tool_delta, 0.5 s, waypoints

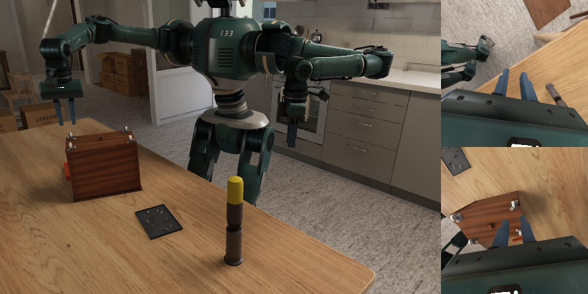R -465 305 957, -1 100 0, -92 -1 -39, 24. L 209 346 898, 0 100 0, -9 0 -100, 24. Base. Camera 577, 0 38 93, 100 -1 0

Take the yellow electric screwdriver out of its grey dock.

R500500497500500500500 L500500500 B500504503
